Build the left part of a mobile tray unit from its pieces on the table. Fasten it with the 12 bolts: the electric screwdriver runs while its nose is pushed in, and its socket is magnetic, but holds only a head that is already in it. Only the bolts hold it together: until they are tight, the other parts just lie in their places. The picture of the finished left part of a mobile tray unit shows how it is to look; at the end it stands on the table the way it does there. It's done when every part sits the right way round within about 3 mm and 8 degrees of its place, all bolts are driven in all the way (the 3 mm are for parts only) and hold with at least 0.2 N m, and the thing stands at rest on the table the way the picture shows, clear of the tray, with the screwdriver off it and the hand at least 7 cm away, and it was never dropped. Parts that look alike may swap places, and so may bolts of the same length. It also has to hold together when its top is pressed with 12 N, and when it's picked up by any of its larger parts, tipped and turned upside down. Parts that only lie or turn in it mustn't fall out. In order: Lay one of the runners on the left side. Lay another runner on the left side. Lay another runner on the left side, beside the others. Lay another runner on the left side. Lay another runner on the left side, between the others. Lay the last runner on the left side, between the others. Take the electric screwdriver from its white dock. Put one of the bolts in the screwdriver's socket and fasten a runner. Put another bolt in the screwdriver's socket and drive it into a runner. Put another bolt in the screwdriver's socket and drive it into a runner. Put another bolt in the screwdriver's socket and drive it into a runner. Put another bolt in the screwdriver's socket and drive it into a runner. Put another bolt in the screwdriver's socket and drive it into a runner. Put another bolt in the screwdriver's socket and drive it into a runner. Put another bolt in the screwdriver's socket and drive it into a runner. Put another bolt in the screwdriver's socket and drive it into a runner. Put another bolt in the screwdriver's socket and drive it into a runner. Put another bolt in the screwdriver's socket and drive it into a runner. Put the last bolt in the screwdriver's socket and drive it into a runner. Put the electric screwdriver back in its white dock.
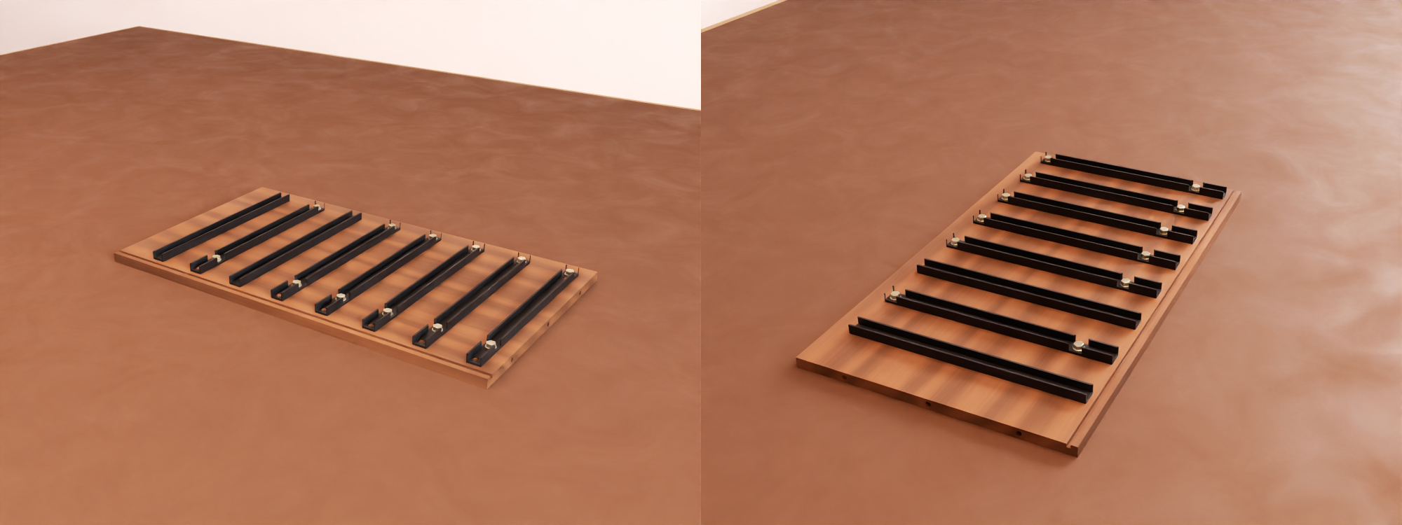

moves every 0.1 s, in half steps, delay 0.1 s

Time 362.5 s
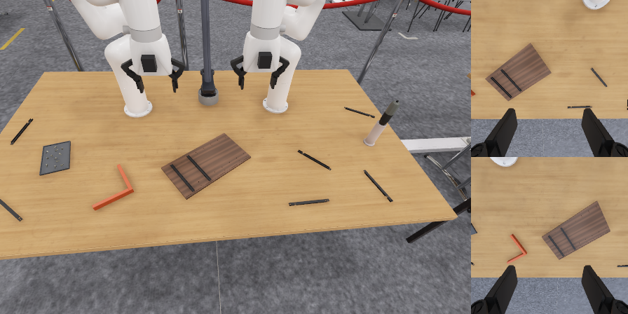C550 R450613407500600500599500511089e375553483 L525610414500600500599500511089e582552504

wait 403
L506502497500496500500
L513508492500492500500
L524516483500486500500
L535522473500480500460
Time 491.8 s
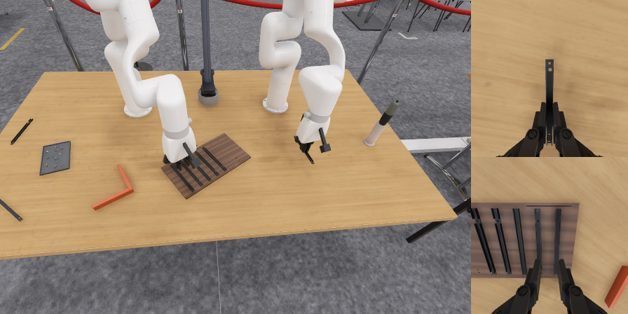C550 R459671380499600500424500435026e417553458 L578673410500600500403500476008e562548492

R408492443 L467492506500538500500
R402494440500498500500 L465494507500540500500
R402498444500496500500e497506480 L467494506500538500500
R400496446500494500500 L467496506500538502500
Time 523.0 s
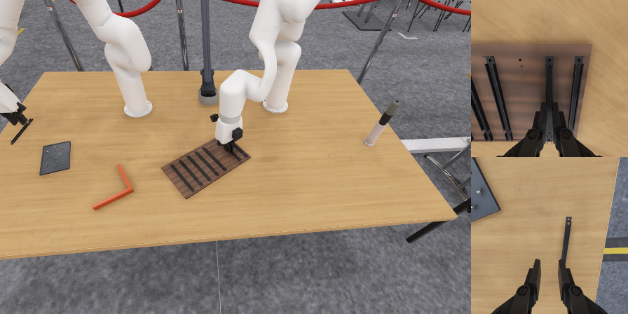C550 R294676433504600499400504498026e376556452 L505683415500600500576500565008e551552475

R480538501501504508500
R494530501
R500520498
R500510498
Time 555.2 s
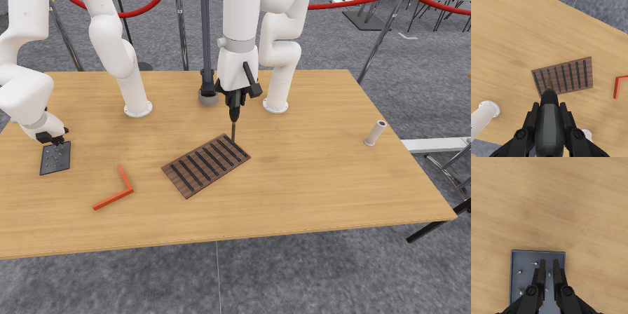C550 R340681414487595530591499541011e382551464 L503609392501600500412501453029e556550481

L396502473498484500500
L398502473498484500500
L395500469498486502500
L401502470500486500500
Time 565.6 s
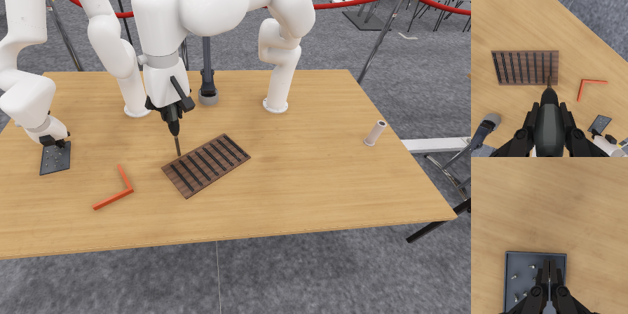C550 R341683414487595530591500541002e381552464 L464614381500600499424500436029e542565452

R519468494497496492500
R535464490496494486500
R554464481494490481500
R570470479491488475500
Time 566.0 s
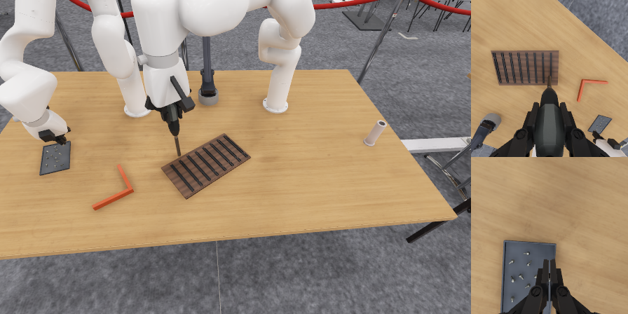C550 R348676411494596526589493545002e392550466 L464614381500600500424500436029e542565452

R584476475488486471500
R590480476486484470500
R596482476484484468500
R600484479484484468500
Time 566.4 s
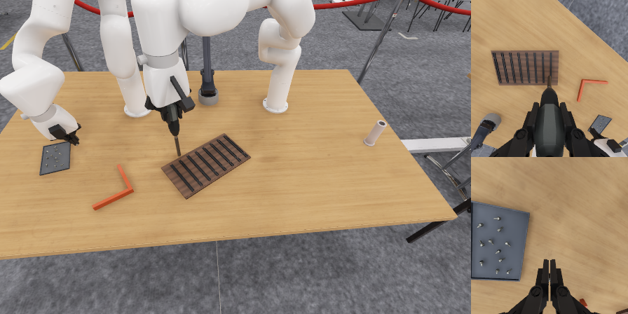C550 R366672406511598517581481556002e404549469 L464614381500600500424500436029e542565452

R602484477482484468500e543504519
R602484475482484470500
R598488477480484470500
R596490478480484470500
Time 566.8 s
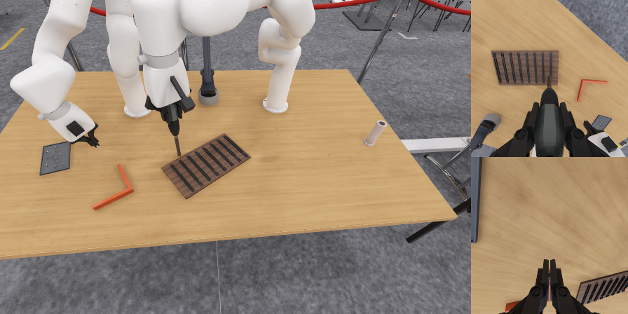C550 R388669401530595507568474568002e412550474 L464614381500600499424500436029e542565452

R594492476478484471500
R595494474476484471500
R593498474476486473500
R591498474475488475500
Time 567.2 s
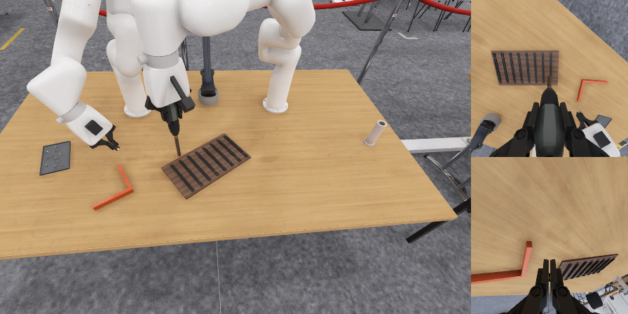C550 R407667396548588497554474580002e412550476 L464614381500600499424500436029e542565452

R596500476475488475500
R598500477473488475500
R598504477473488475500
R594506478471488476500
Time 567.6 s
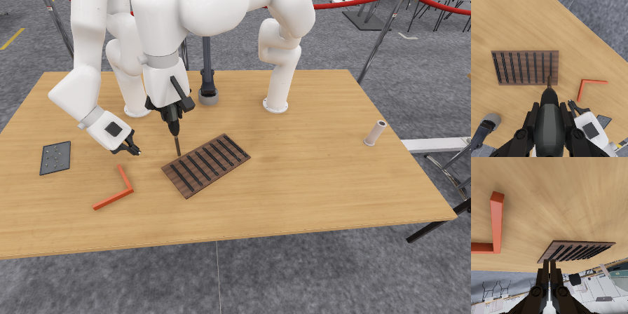C550 R428667391563577486542481589002e408549474 L464614381500600499424499436029e542565452

R596506478471490477500
R596502476471492479500
R594500478474494483500
R580496482478496487500
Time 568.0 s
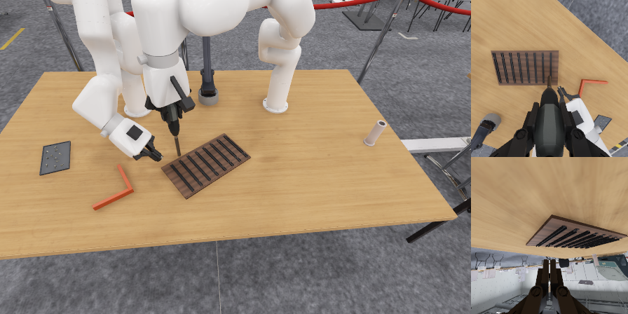C550 R447668386574563477534494594002e402549466 L464614381500600499424500436029e542565452

R571492485485496490500
R554490483491498493500
R537492489
R519494494498500498500
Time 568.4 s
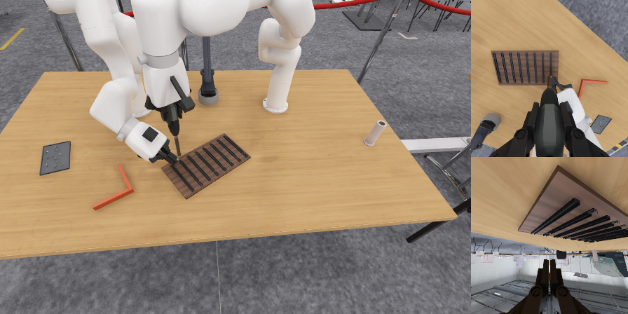C550 R459666383578557474532500595002e400550461 L464614381500600499424500436029e542565452

R508496499
R502498500
hold
hold
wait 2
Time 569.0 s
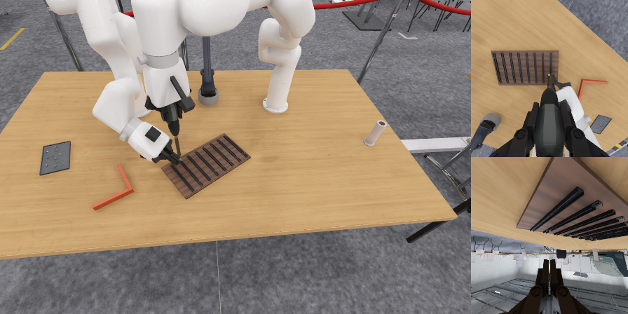C550 R460666382578556473532500595002e400550461 L464614381500600499424499436029e542565452

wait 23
L500500500
L500504502
L502510502
L502514500
L500514498
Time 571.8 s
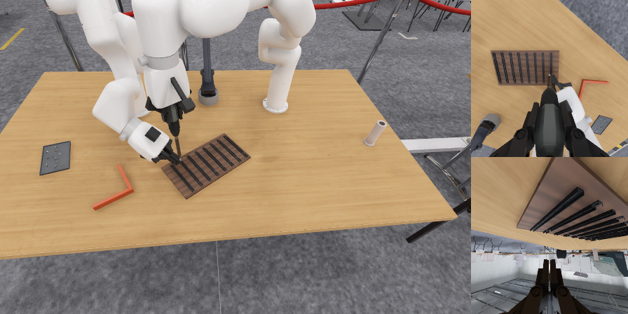C550 R460666382578556473532500595002e400550461 L464616381500600499424499436029e543565453

L500512500
L500508500
L502506500
L502504500500504500500
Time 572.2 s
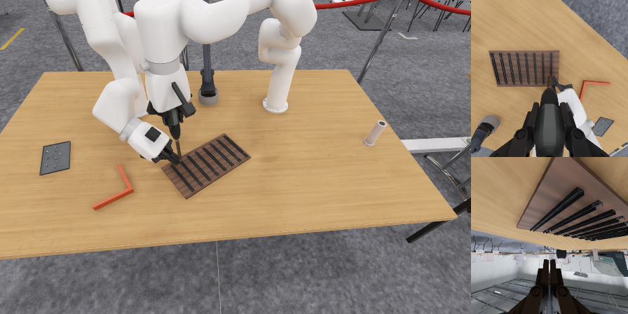C550 R460666382578556473532500595002e400550461 L464618381500600499424499436029e543565453

L500502500500516500500e507504493
L500500500500528500500
L500500500500536500500
L500500500500536500500
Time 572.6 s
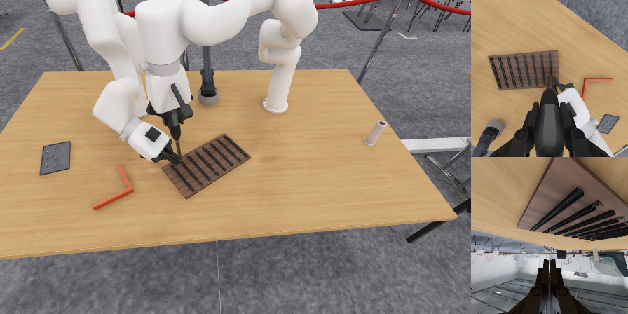C550 R460666382578556473532500595002e400550461 L464619381500600499415499447029e544565452

L500500500500536500500
L500500500500536500500
L500500500500536500500
L500500500500538500500
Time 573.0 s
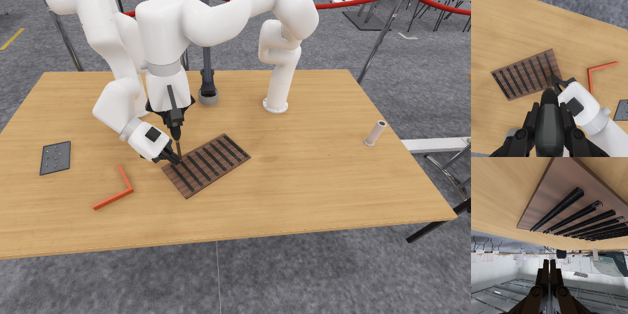C550 R460666382578557473532500595002e400550461 L464619381499600499404499472029e545565451

L500500500500538500500
L500500500500536500500
L500500498500536500500
L500500498500536500500
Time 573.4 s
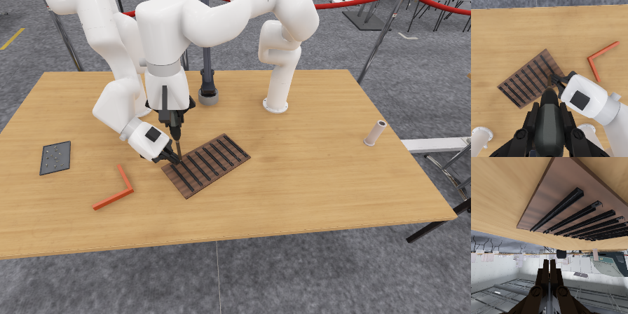C550 R460666382578557473532500595002e400550461 L464619381499600499400499499029e545566450

L500500498500536500500
L500496500500536500500
L498496500500536498500
L498496500500532498500
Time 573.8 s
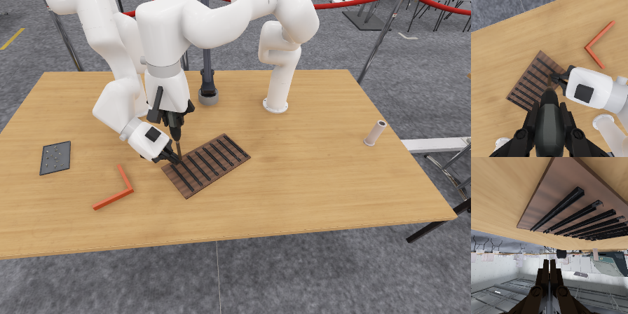C550 R460666382578556473532500595002e400550461 L464619380499600500403499526029e546567449

L498500500500520500500
hold
L500500500
hold
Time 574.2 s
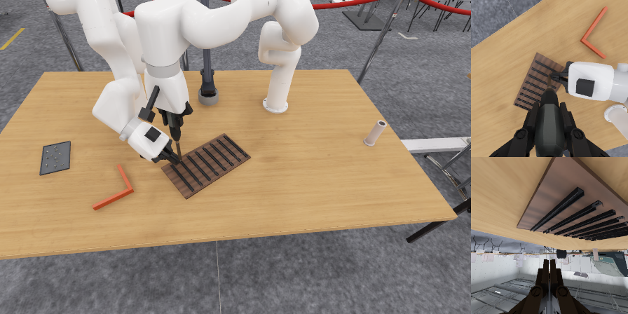C550 R460666382578556473532500595002e400550461 L464620380499600500407499537029e546567449

hold
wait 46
R500500500500500500514
R500500500500500500503
hold
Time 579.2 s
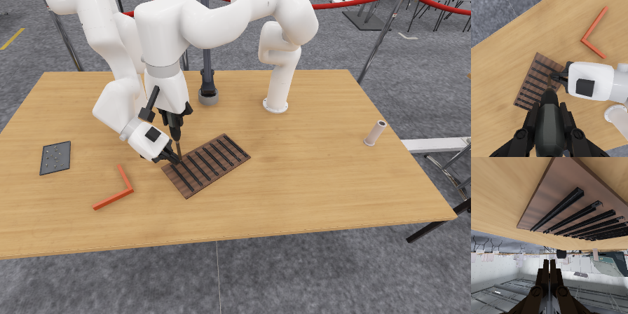C550 R460666382578556473532500595004e400550461 L464620380499600500407499537029e546567449

R498500500 L502498500
R496502501 L504496499
R492504501500500502500 L510498497
R492506501501498504532 L515500494
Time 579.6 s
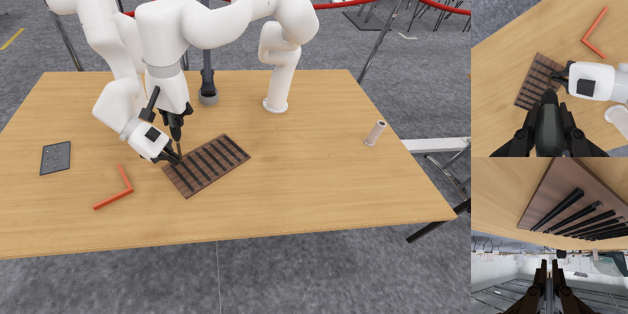C550 R460666382578556473532500595008e400550461 L465620380499600500407499537029e546566449

R498506496501496508500 L527510491
R503508494503492512500 L537522489e528492500
R515512490504488518500e485506474 L540538485
R520518485505486526500 L540550483
